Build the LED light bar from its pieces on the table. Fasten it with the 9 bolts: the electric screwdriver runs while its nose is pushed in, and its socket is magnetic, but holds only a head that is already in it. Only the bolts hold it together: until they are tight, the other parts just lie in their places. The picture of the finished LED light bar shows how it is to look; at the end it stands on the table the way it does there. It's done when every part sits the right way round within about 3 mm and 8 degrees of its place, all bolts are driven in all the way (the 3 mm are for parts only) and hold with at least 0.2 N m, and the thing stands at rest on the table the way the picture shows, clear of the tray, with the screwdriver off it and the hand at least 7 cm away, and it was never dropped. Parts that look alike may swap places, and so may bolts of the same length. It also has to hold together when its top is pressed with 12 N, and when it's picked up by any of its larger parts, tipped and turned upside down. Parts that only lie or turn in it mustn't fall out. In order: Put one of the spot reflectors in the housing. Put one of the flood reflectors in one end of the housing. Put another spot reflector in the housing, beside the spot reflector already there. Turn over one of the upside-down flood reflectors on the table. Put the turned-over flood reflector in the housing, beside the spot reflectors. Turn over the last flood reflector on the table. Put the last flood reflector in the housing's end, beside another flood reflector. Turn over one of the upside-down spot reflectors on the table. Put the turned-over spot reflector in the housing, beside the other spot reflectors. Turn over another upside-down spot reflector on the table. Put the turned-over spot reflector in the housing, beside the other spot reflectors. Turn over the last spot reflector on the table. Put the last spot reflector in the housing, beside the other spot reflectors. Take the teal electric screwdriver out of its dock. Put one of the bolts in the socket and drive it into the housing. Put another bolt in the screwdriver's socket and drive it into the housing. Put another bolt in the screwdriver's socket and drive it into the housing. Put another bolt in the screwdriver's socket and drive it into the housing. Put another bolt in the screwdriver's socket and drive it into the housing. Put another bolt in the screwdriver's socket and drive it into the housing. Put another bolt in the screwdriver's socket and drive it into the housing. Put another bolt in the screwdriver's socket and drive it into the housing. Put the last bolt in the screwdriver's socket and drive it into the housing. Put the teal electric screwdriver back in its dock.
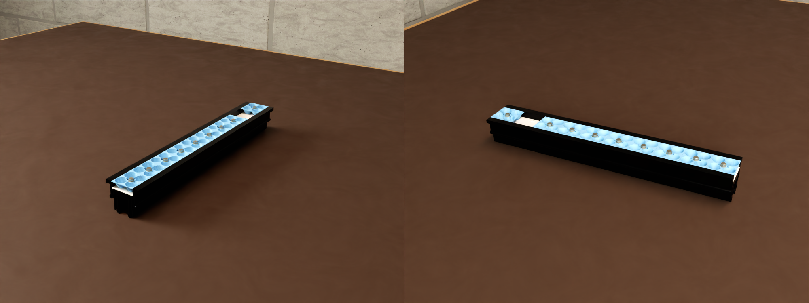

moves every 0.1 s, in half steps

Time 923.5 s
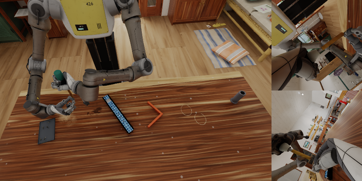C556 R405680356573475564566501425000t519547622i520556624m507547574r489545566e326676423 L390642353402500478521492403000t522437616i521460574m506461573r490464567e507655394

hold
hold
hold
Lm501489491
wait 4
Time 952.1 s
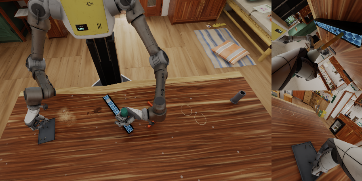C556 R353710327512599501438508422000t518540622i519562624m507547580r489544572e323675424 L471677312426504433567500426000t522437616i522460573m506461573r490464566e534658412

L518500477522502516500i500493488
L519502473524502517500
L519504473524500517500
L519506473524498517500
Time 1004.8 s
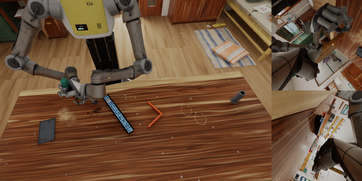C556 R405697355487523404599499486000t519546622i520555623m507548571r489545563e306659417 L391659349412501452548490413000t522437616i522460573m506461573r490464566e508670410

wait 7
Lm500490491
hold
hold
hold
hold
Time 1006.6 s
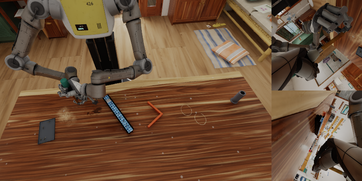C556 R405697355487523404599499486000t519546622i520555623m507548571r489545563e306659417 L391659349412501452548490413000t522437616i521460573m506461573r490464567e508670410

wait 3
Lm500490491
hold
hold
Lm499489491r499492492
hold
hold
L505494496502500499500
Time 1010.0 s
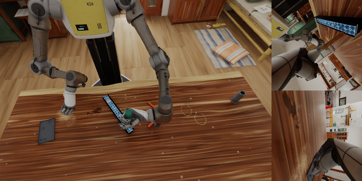C556 R382703346435571475538502408000t518539622i519562624m507547580r489544571e331678422 L477670307428502431569496428000t522437616i522460573m506461573r490464566e534656409

R472500484507536483500e525506492
R470500486505534482500 Lm499489491
R470498484503534482500 L496498501
R470500484503534482500
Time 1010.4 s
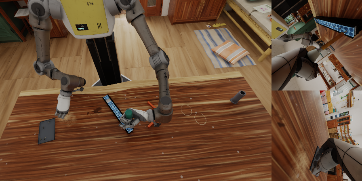C556 R377704343441580494514503401000t518539622i519562624m507547580r489544571e336680422 L477671307428503431569496428000t522437616i522460573m506461573r490464566e533656409

R469498482501534483500
R470500484499534484500
R470500484499536484500
R470498486498536482500
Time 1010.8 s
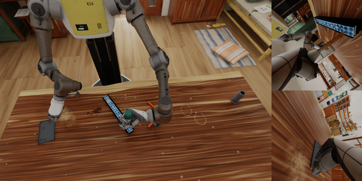C556 R371705340452587509488504401000t518539622i519562624m507547580r489544571e341681422 L477671307428503431569496428000t522437616i522460573m506461573r490464566e533656409

R469498487496536482500
R469500487495534483500e513502494 Li500493488
R469500487495534483500
R469500487493534483500
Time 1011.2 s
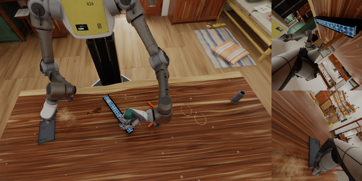C556 R366706337468593517464504407000t518539622i519562624m507547580r489544571e344682421 L477671307428503431569496428000t522437616i521460573m506461573r490464566e533656409

R469502489493536483500
R469502489491536484500
R469502489489534485500
R469504489489534487500 Lm500489492
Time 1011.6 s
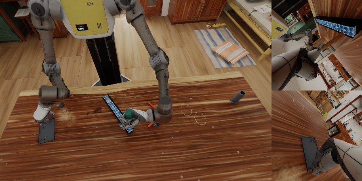C556 R360707334485597517442505419000t518539622i519562624m507547580r489544571e348683421 L477671307428503431569496428000t522437616i521460573m506461573r490464566e533656409

R469506489489536487500
R471504488488536487500
R469504489486534488500e510500497
R472504490486534488500
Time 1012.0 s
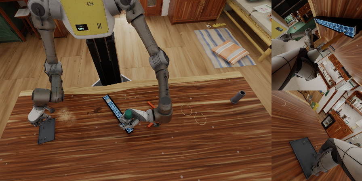C556 R355708331499599511423506436000t518539622i519562624m507547580r489544571e351684421 L477671307428503431569496428000t522437616i521460573m506461573r490464566e533656409

R470506491484534490500 Lm501490491
R472506492484534490500
R472506492485534492500
R479504494487528493500
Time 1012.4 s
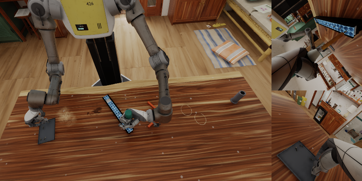C556 R350710328508600500410507457000t518539622i519562624m507547580r489544571e355685422 L477671307428503431569496428000t522437616i521460573m506461573r490464566e533656409

R484502497491518497500
R492500501495510497500
R496500501498504501500 Lm500490491
hold
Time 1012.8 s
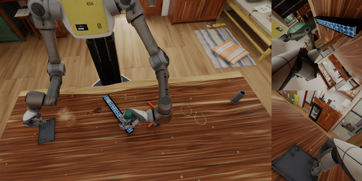C556 R348710327510599495407507465000t518539622i519562624m507547580r489544571e356685422 L477671307428503431569496428000t522437616i521460573m506461573r490464566e533656409

Lr500492492
hold
Lm499490491
hold
hold
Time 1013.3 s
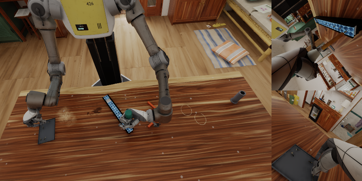C556 R348710327509599495407507465000t518539622i519562624m507547580r489544571e356685422 L477671307428503431569496428000t522437616i521460573m506461573r490464566e533656409

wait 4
Lm500489492
Lr499492493
hold
Li501494488
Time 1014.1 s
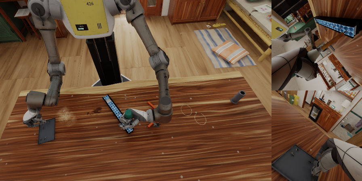C556 R348710327509599495407507465000t518539622i519562624m507547580r489544571e356685422 L477671307428503431569496428000t522437616i521460573m506461573r490464566e533656409

hold
hold
hold
hold
hold
hold
Lm500490491
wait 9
Li500493488
hold
hold
hold
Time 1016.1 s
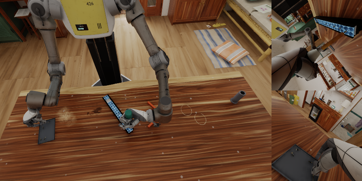C556 R348710327509599495407507465000t518539622i519562624m507547580r489544571e356685422 L477671307428503431569496428000t522437616i521460573m506461573r490464566e533656409

hold
hold
hold
hold
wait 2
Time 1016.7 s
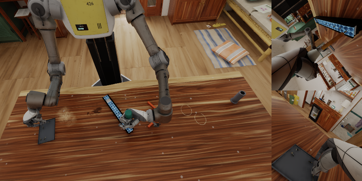C556 R348710327509599495407507465000t518539622i519562624m507547580r489544571e356685422 L477671307428503431569496428000t522437616i521460573m506461573r490464566e533656409

hold
hold
hold
hold
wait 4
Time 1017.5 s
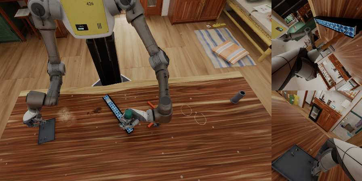C556 R348710327509599495407507465000t518539622i519562624m507547580r489544571e356685422 L477671307428503431569496428000t522437616i521460573m506461573r490464566e533656409

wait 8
Lr499491493
hold
hold
hold
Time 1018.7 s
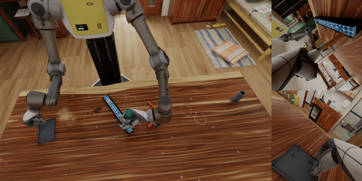C556 R348710327509599495407507465000t518539622i519562624m507547580r489544571e356685422 L477671307428503431569496428000t522437616i521460573m506461573r490464566e533656409

hold
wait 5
Lm501489492r499492493
hold
Li501494488
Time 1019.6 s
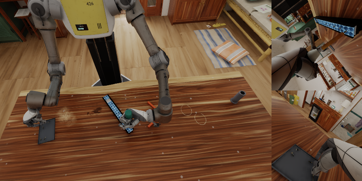C556 R348710327509599495407507465000t518539622i519562624m507547580r489544571e356685422 L477671307428503431569496428000t522437616i521460573m506461573r490464566e533656409

hold
hold
Lm500490491
hold
hold
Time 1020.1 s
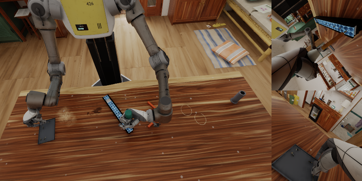C556 R348710327509599495407507465000t518539622i519562624m507547580r489544571e356685422 L477671307428503431569496428000t522437616i522460573m506461573r490464566e533656409

Lm499490491
hold
hold
hold
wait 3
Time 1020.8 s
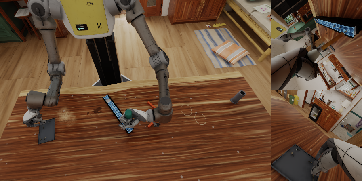C556 R348710327509599495407507465000t518539622i519562624m507547580r489544571e356685422 L477671307428503431569496428000t522437616i522460573m506461573r490464566e533656409

hold
hold
Li500493488
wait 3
Lm500489492
hold
Lr500492492
hold
hold
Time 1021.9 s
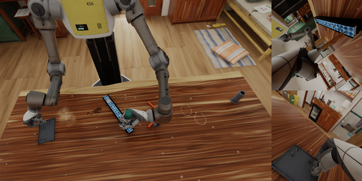C556 R348710327509599495407507465000t518539622i519562624m507547580r489544571e356685422 L477671307428503431569496428000t522437616i521460573m506461573r490464566e533656409

Lm501490491
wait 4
Lm500490491
hold
Lr499492493
hold
Lm499489491
L498500501
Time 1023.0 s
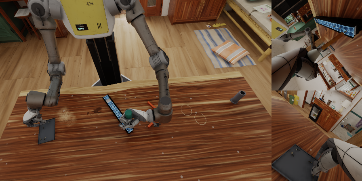C556 R348710327509599495407507465000t518539622i519562624m507547580r489544571e356685422 L477671307428503431569496428000t522437616i521460573m506461573r490464566e533656409

L495502497
L495504497
L497502499
L499500503
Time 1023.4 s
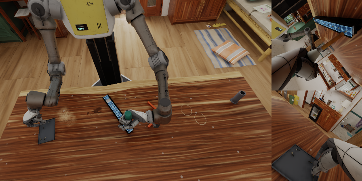C556 R348710327509599495407507465000t518539622i519562624m507547580r489544571e356685422 L476673306428503431569496428000t522437616i521460573m506461573r490464566e532656408

L499498503
L499500503
hold
L497500503m500489492
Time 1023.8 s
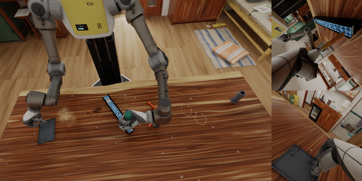C556 R348710327509599495407507465000t518539622i519562624m507547580r489544571e356685422 L476673306428503431569496428000t522437616i521460573m506461573r490464566e532656408

Li501493488
hold
L499498503
L499500503
hold
L501500504
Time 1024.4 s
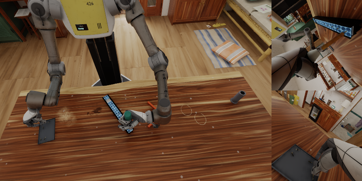C556 R348710327509599495407507465000t518539622i519562624m507547580r489544571e356685422 L476673306428503431569496428000t522437616i522460573m506461573r490464566e532656408

Lm500490491
hold
hold
hold
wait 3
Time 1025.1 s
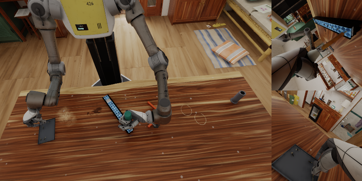C556 R348710327509599495407507465000t518539622i519562624m507547580r489544571e356685422 L476674306428504431569496428000t522437616i522460573m506461573r490464566e532656408

hold
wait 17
Li500493488
Lm501490491
hold
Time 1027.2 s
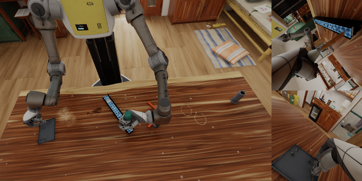C556 R348710327509599495407507465000t518539622i519562624m507547580r489544571e356685422 L476674306428504431569496428000t522437616i521460573m506461573r490464566e532656408

hold
hold
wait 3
Lm500489492
hold
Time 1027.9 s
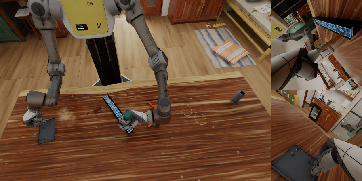C556 R348710327509599495407507465000t518539622i519562624m507547580r489544571e356685422 L476674306428504431569496428000t522437616i521460573m506461573r490464566e532656408

hold
hold
hold
Lm499490491
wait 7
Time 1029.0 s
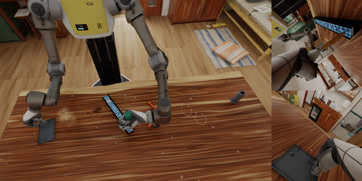C556 R348710327509599495407507465000t518539622i519562624m507547580r489544571e356685422 L476674306428504431569496428000t522437616i521460573m506461573r490464566e532656408

hold
Li501494488m500490491
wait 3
L498496501m501489491
L498494501
L498490501e503494495
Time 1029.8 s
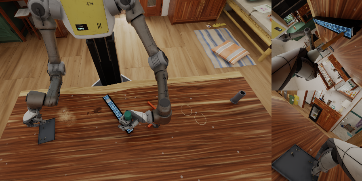C556 R348710327509599495407507465000t518539622i519562624m507547580r489544571e356685422 L476674306428504431569496428000t522437616i522460573m506461573r490464566e532656408

hold
hold
L497498503
Lm500489492
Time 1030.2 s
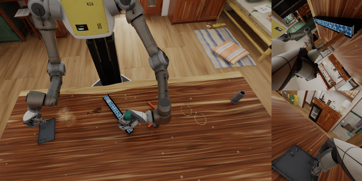C556 R348710327509599495407507465000t518539622i519562624m507547580r489544571e356685422 L476673306428503431569496428000t522437616i522460573m506461573r490464566e533656408

L496500501
hold
L499498503m499490491
hold
L501498504
Li500493488
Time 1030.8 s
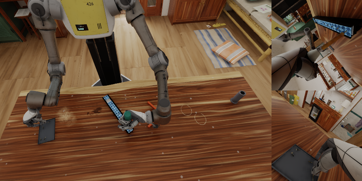C556 R348710327509599495407507465000t518539622i519562624m507547580r489544571e356685422 L476673306428503431569496428000t522437616i522460573m506461573r490464566e532656408

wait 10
Lm500489491
hold
hold
hold
hold
hold
Lm501489492
hold
hold
hold
hold
Lm500490491
hold
hold
hold
Li501494488
hold
Lm499490491
hold
hold
hold
hold
hold
hold
hold
hold
hold
Li500493488m500489492
hold
hold
hold
hold
hold
hold
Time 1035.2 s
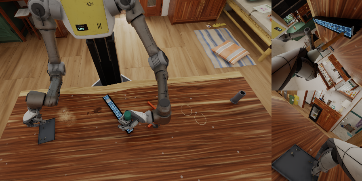C556 R348710327509599495407507465000t518539622i519562624m507547580r489544571e356685422 L476674306428503431569496428000t522437616i521460573m506461573r490464566e532656408

Lm501490491
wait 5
Lm500490491
hold
L499500503
L497502503
L495506506
L495506506
L497506503i501493488m499489491
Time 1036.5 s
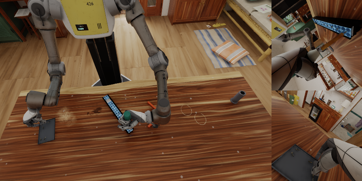C556 R348710327509599495407507465000t518539622i519562624m507547580r489544571e356685422 L475674306428504431569496428000t522437616i521460573m506461573r490464566e532656408

L497506503
L497502503
L497496505
hold
